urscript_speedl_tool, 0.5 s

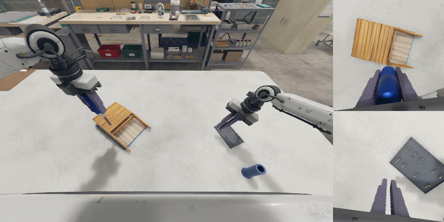R 297 535 309, -34 94 -1, 75 26 -60, 9. L -289 366 296, 0 100 0, 97 0 -24, 37. Base. Head 0 52. Camera 610, 0 79 62, 100 0 0

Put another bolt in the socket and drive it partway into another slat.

speedl(in_tool([0.104, 0.061, -0.002, -0.31, 0.40, 1.04]), a=5) # right
rq_move(236) # right
speedl(in_tool([0.003, -0.149, 0.021, 0.00, 0.01, -0.38]), a=5) # left
rq_move(255) # left
set_base([0.000, 0.000, 0.000])
set_head([0.00, 0.00])
